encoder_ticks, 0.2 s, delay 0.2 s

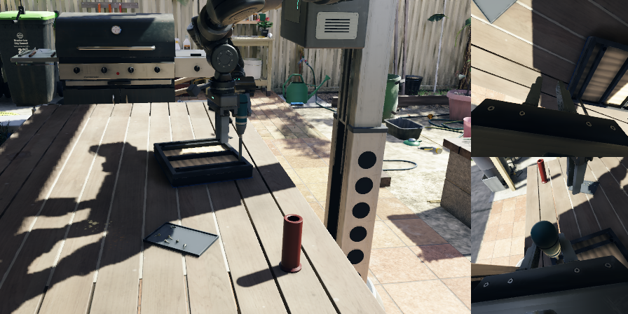R joints 61 16 -102 119 -28 -27 -113, 296 108 203, -8 77 -64, 99 11 0, 36. L joints 85 44 -113 129 -71 -19 7, 368 281 181, 0 0 -100, 25 -97 0, 28. Torso joints 856. Base. Camera 453 1439 543, -10 -93 -34, -99 10 2
2746,2236,889,3406,1728,1743,762,36,3018,2545,760,3515,1242,1833,2130,28,856,0,0,2048

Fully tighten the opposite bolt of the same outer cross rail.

2746,2237,890,3407,1729,1744,761,0,3017,2545,760,3514,1242,1833,2129,28,856,0,0,2048
